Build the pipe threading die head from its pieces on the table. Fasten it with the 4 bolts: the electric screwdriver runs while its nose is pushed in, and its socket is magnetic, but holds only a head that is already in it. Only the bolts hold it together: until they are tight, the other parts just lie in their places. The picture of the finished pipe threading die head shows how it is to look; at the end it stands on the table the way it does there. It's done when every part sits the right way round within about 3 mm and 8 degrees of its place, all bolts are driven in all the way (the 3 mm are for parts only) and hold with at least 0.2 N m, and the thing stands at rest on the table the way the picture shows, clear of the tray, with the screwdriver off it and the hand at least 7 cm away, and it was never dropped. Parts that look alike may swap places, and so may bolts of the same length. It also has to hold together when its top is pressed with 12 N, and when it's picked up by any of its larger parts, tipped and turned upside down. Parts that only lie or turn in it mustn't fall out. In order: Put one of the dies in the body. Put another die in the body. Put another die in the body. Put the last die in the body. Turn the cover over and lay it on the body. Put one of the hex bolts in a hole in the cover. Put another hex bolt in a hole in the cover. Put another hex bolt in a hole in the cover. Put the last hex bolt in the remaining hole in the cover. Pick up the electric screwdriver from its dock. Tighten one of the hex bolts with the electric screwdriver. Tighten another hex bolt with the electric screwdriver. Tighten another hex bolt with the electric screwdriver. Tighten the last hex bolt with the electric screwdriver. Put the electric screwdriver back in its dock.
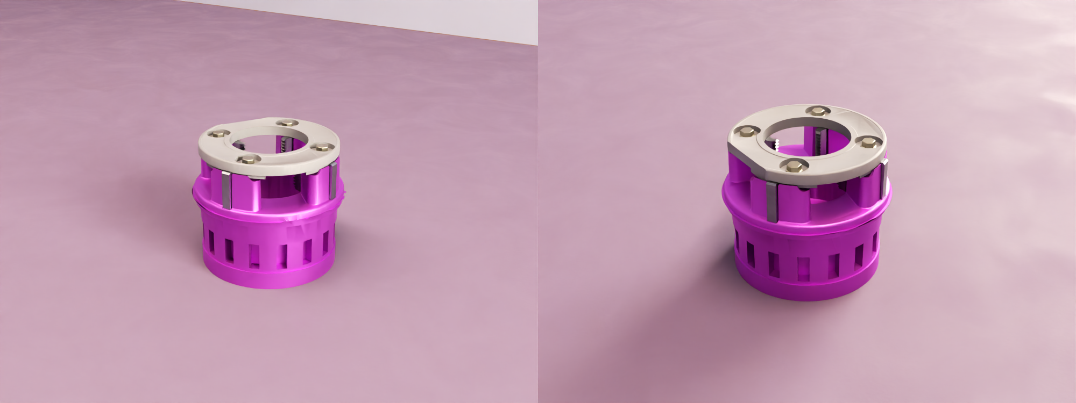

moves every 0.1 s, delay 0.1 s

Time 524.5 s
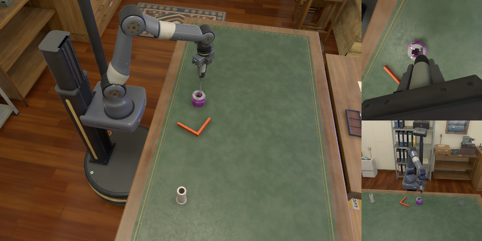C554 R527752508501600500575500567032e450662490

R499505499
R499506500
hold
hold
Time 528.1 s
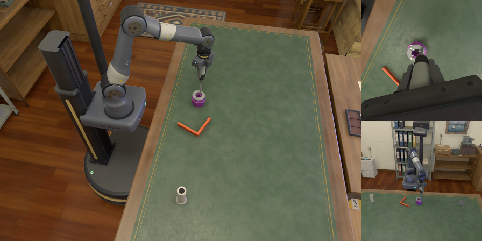C554 R527755508501600499575500567032e452663490

R499505499
hold
hold
hold
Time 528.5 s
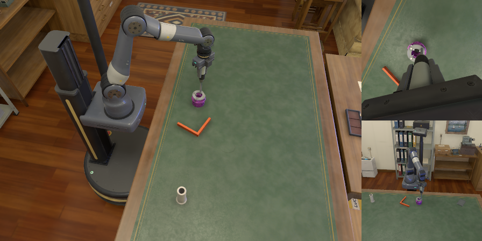C554 R527755508501600500575500567032e452663490

hold
hold
R499505500
hold
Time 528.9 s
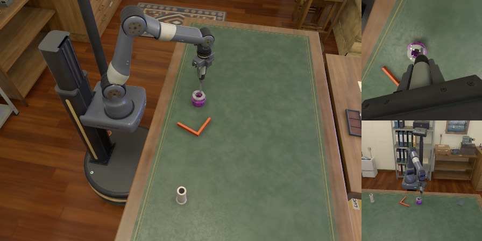C554 R527755508501600500574500567032e452663490

hold
hold
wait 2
R500504499
R500502499
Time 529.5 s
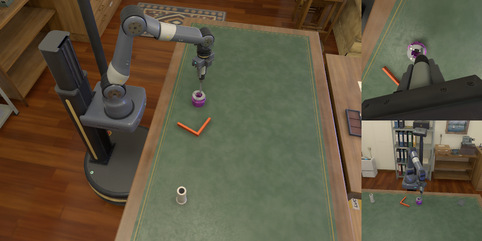C554 R527755508501600499574500567032e451663490

R500499499
R499496499
R499495499
R499493499
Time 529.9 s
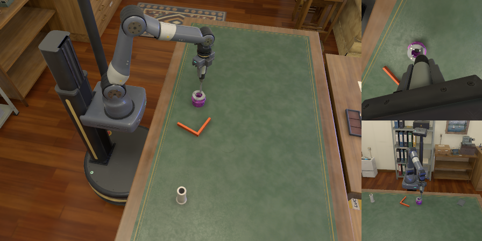C554 R527754508501600500575500567032e451662490

R499490499
R499490499
R498493498
R497496495
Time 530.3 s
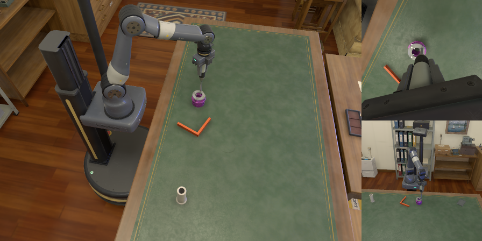C554 R527751508501600500575500567032e450662489

R495497490
R493498484
R491498479
R490498478
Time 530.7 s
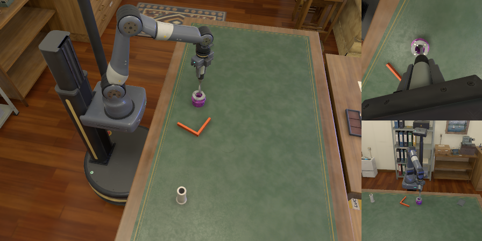C554 R525750503501600500574500567032e448661488

R490499480
R494500486
R497501492
R499500497
